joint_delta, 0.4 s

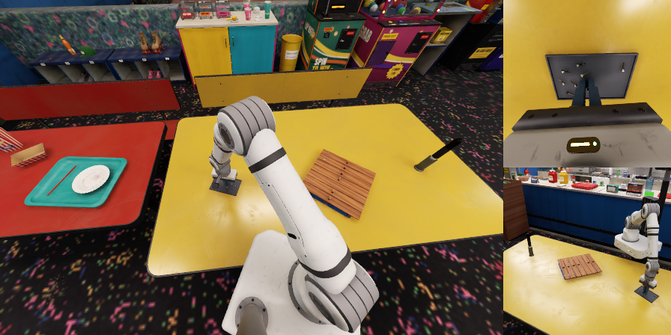R joints -59 52 102 -9 24 57, 350 464 16, 8 2 -100, -19 98 0, 6. Torso joints 525. Base. Head 22 55. Camera -9 178 785, 53 22 -82, 38 -92 0

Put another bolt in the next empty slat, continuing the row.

R511461514472538478494 B500500500 E500500
